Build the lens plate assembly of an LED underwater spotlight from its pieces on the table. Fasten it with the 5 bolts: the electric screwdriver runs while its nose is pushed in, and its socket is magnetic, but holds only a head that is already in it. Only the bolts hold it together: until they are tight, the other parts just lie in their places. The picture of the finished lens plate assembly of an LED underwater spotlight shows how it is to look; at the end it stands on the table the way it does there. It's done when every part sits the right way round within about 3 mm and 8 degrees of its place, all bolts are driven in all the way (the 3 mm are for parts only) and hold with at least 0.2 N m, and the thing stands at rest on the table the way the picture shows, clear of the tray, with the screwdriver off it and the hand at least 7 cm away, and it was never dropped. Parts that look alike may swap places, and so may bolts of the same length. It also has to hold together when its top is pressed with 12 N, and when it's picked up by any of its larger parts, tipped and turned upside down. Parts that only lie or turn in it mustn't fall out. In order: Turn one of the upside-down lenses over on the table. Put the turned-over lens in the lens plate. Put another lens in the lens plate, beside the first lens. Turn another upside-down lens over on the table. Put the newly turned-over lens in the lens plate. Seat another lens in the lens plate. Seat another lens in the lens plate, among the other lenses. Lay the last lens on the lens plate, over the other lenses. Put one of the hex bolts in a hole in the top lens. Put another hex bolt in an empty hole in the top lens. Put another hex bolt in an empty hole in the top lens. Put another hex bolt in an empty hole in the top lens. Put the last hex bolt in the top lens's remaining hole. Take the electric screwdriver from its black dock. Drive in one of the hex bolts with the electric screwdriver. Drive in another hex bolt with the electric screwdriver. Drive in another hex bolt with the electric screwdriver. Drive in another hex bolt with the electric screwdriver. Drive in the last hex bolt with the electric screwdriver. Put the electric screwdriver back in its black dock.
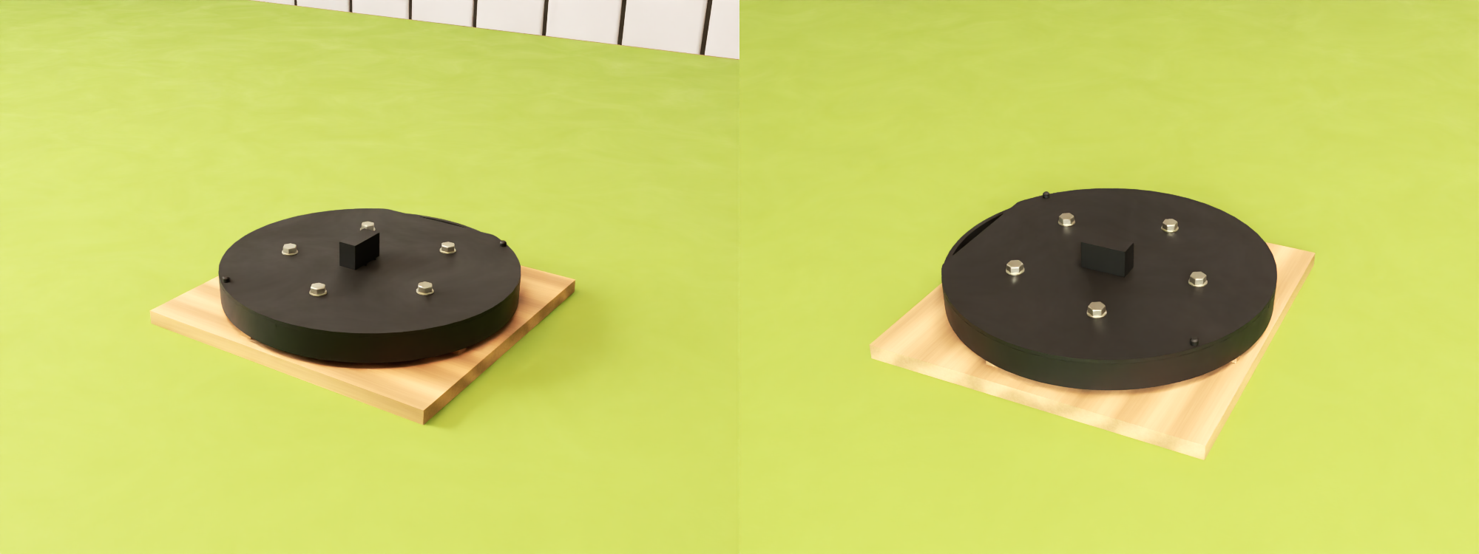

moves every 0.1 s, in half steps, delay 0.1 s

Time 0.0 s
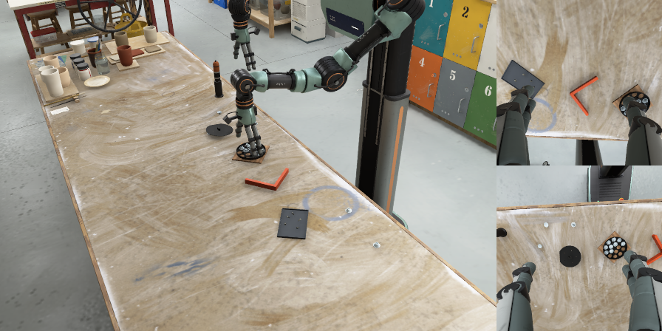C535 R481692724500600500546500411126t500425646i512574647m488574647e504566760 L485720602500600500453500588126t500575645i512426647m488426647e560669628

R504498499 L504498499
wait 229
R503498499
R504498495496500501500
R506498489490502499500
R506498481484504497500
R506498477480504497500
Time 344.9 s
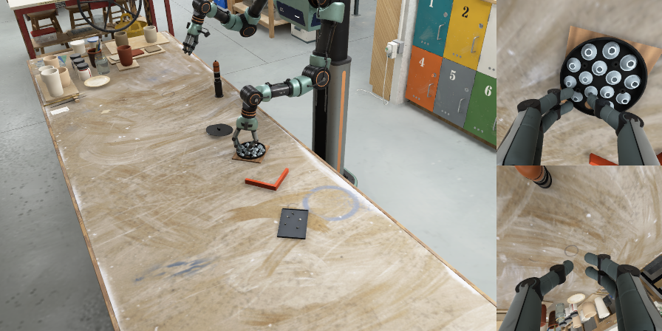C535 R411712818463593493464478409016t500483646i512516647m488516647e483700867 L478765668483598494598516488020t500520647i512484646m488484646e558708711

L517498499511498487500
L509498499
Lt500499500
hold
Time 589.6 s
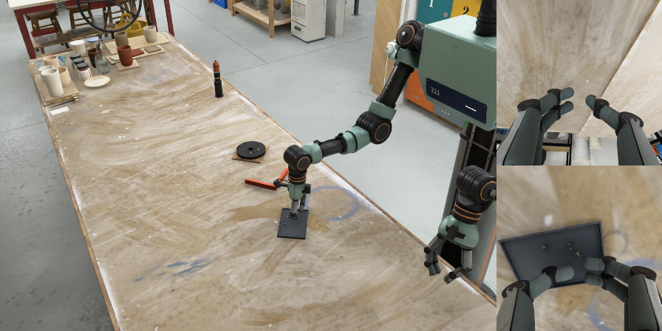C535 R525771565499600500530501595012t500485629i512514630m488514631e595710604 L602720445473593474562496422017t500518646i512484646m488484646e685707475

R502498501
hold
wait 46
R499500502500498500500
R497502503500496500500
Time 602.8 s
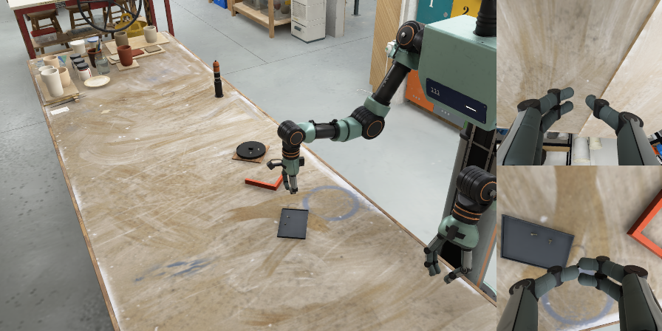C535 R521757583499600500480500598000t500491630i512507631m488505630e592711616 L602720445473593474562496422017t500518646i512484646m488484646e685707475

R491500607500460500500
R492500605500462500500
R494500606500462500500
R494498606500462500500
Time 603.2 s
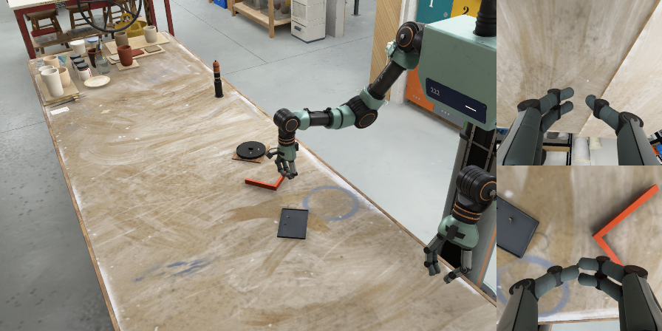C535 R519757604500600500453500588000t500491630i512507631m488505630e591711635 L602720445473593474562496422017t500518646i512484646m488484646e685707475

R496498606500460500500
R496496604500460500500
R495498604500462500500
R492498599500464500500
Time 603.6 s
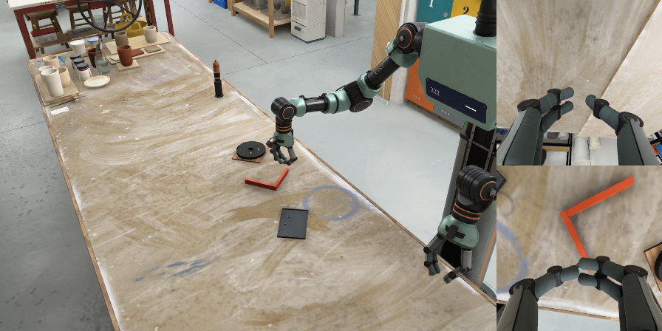C535 R518757626500600500430500571000t500491630i512507631m488505630e591706656 L602720445473593474562496422017t500518646i512484646m488484646e685707475

R493498589500466500500
R497498573500472500500
R497498554500480500500
R497496533500488500500
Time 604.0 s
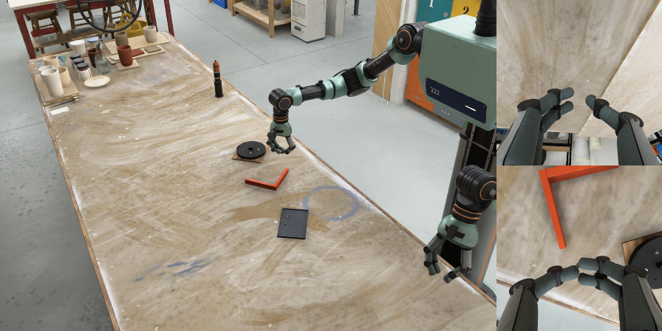C535 R516757643500600500416500554000t500491630i512507631m488505630e591697670 L602720445473593474562496422017t500518646i512484646m488484646e684707476

hold
R503498505
hold
hold
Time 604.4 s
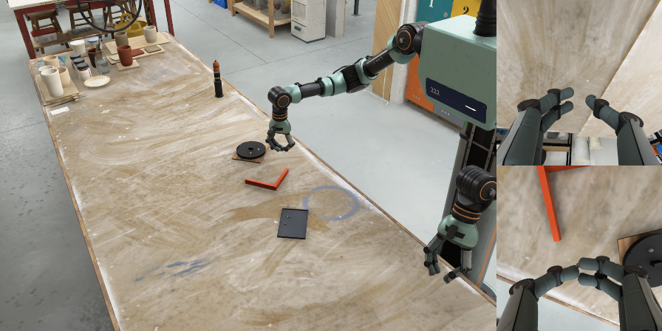C535 R516757646500600500414500551000t500491630i512507631m488505630e591695673 L602720445473593474562496422017t500518646i512484646m488484646e684707476

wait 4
B500497500
B501487500
B501472500
B502457499
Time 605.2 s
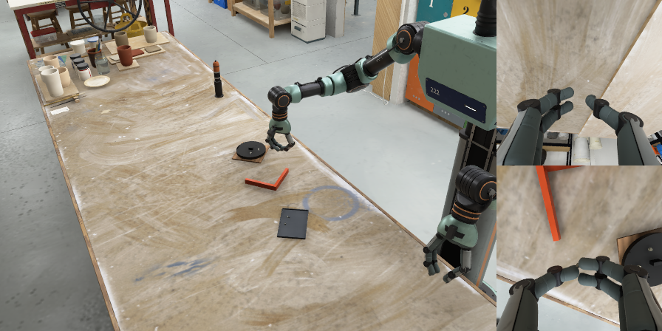C535 R515756647500600500414500551000t500491630i512507631m488505630e590695675 L602720446473593475562497422017t500518646i512484646m488484646e683707477

B503446499
B503439499
R499500504 B503440499
B503446499
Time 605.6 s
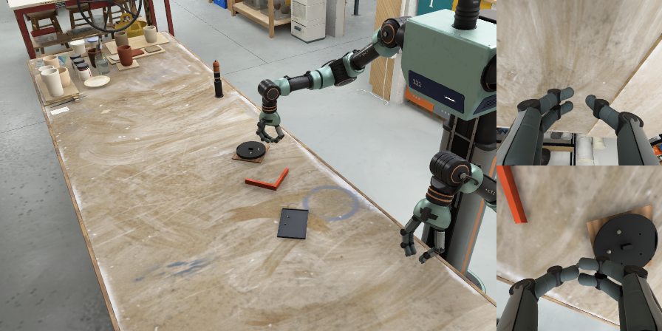C535 R504757666500600500414500551000t500491630i512507631m488505630e580695693 L590720465473593474562496422017t500518646i512484646m488484646e672707495

B503454499
B502467499
B501484499
hold
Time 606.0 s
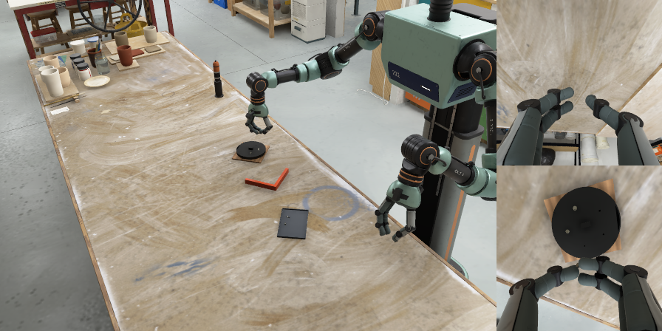C535 R494757684500600499414501551000t500491630i512507631m488505630e570695709 L580720482473593474562496422017t500518646i512484646m488484646e663707511

hold
hold
hold
hold
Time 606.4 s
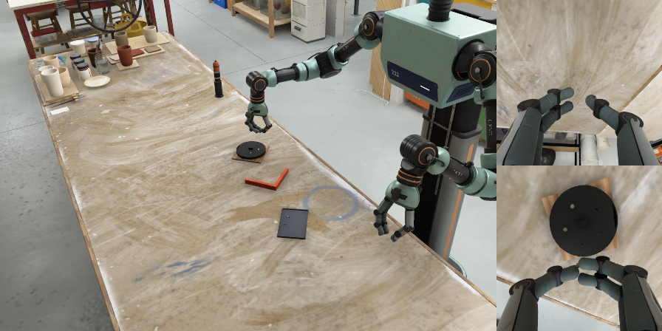C535 R495756683500600500414500551000t500491630i512507631m488505630e570695710 L580720481473593475562497422017t500518646i512484646m488484646e662707512

hold
hold
hold
hold
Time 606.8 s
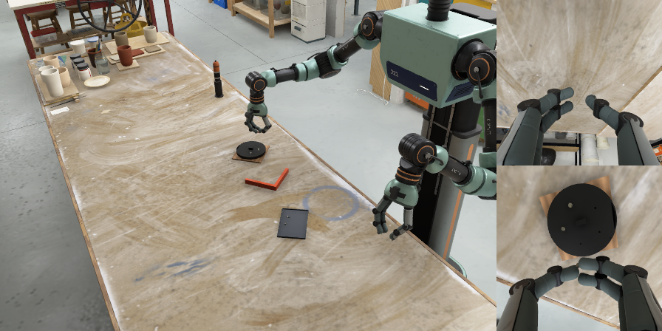C535 R494757684500600500414500551000t500491630i512507631m488505630e569695710 L579720483473593474562496422017t500518646i512484646m488484646e662707512

hold
hold
hold
Rt500501499
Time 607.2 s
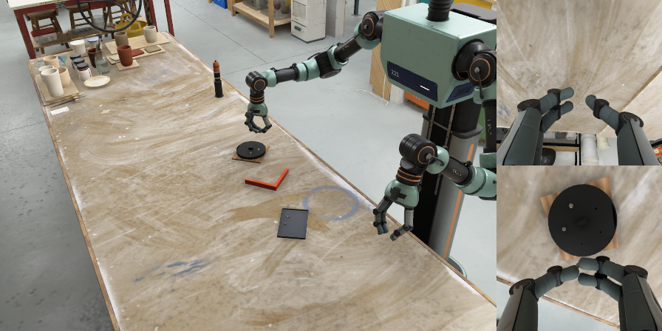C535 R494757684500600500414500551000t500491630i512507631m488505630e569695710 L579720482473593474562496422017t500518646i512484646m488484646e662707512

hold
hold
R502504501
R500512500
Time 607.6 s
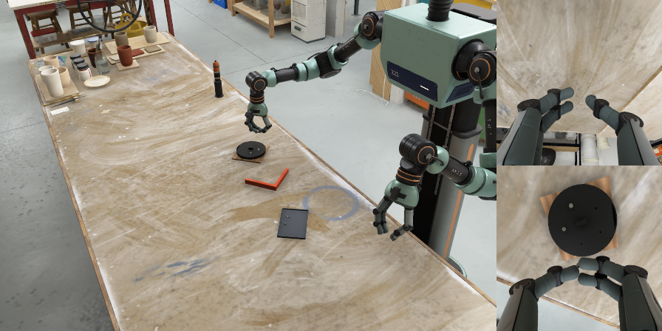C535 R494757684500600500414500551000t500491629i512507631m488505630e569695710 L579720482473593474562496422017t500518646i512484646m488484646e662707512

R500524500
R499532502
R499534502
R502530501
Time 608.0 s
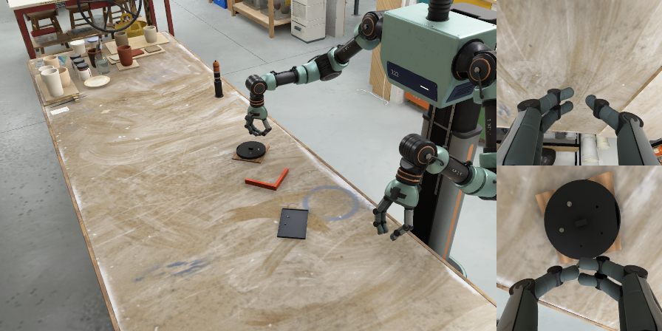C535 R494761684500600500414501551000t500491629i512507631m488505630e570697708 L579720482473593474562496422017t500518646i512484646m488484646e662707512

R502520501
R503510499
R502502501
hold
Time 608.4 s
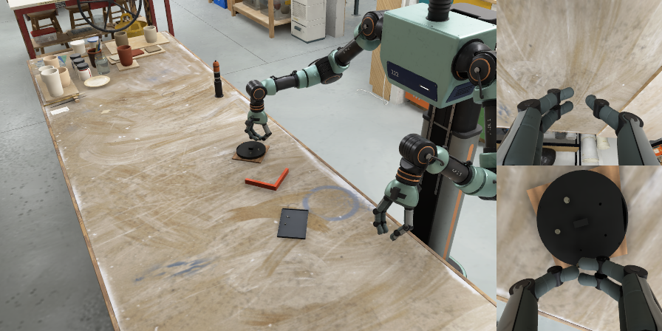C535 R494767684500600500414501551000t500491629i512507631m488505630e570699706 L579720482473593474562496422017t500518646i512484646m488484646e662707512

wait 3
R502498501500498500500
hold
R502498501500500500500
hold
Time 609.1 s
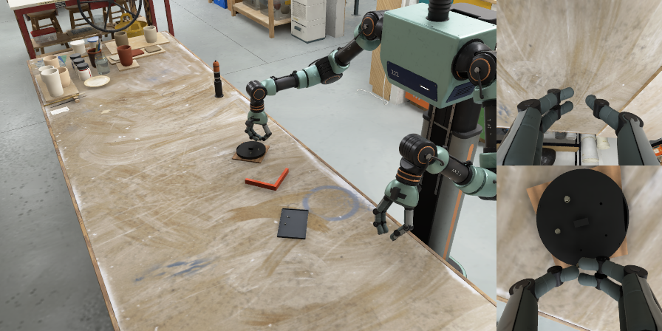C535 R494767684500600500414500551000t500491629i512507631m488505630e570699706 L579720482473593474562496422017t500518646i512484646m488484646e662707512

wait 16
R501498498
R498500493
R496504488
R494508485
R495512484
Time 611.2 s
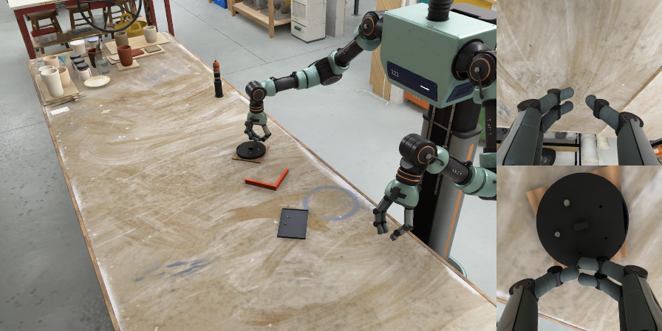C535 R493767683500600500414500551000t500491629i512507631m488505630e569700704 L579720482473593474562496422017t500518646i512484646m488484646e662707512

R494512485
R497510489
R499508496
hold
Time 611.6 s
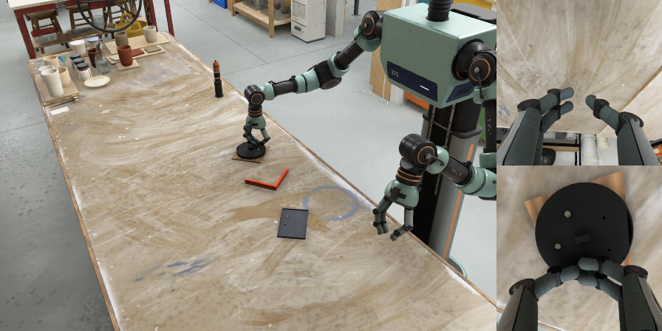C535 R492770680501600500414501551000t500491629i512507631m488505630e568702700 L579720482473593474562496422017t500518646i512484646m488484646e662707512

R502500501
hold
hold
R502498501
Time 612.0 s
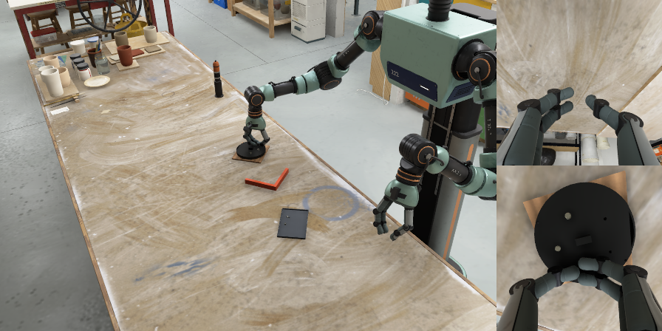C535 R492771680500600500414501551000t500492629i512507631m488505630e568702699 L579720482473593474562496422017t500518646i512484646m488484646e662707512

Rt500498500i500502500m500502500
Rt500496501i500504500m500505501
Rt500496501i500505500m500506501
hold
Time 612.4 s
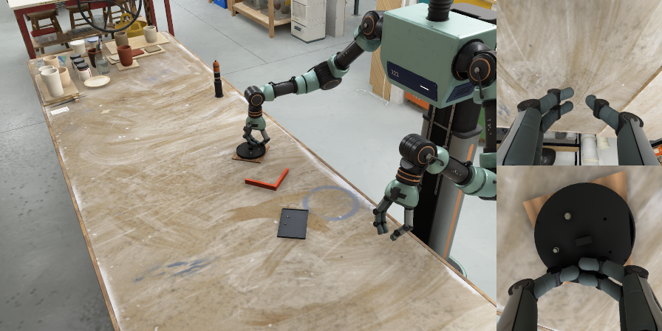C535 R492771680500600500414500551001t500490629i512508630m488507630e568702699 L579720482473593474562496422017t500518646i512484646m488484646e662707512

Rt500498500m500503500
hold
hold
hold
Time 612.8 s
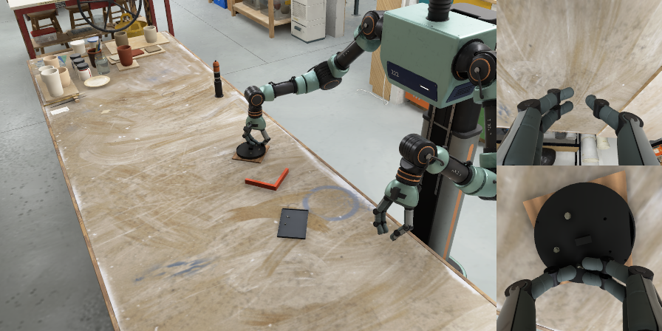C535 R492771680500600500414500551007t500487630i512512631m488512631e568702699 L579720482473593474562496422017t500518646i512484646m488484646e662707512

hold
hold
R502494501
R502490501
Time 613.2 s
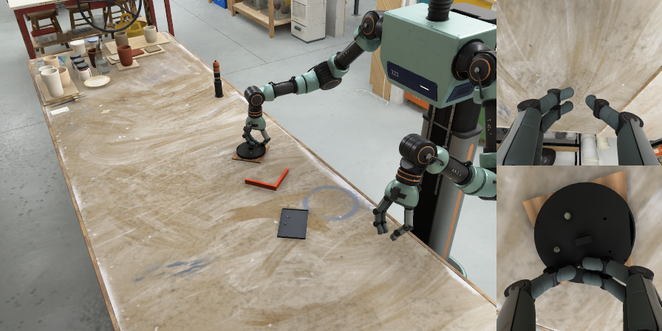C535 R492771680500600500414500551008t500487630i512512631m488512631e568702699 L579720482473593474562496422017t500518646i512484646m488484646e662707512

R502488501
R503488503
R506488506499504497500
R509490511497506495500
